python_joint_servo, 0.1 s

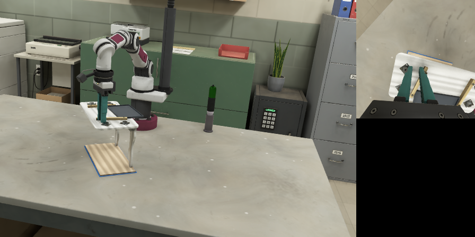R joints 0 53 43 -32 102 -166, 538 3 207, -1 -1 -100, -71 -71 1, 17. Camera 1778 473 669, -94 -15 -32, -19 98 9
arm.servo_j([-0.007, 0.920, 0.752, -0.552, 1.776, -2.903])
arm.gripper.move(0.017)

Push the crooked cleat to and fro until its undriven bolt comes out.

arm.servo_j([-0.009, 0.922, 0.750, -0.554, 1.774, -2.914])
arm.gripper.move(0.028)
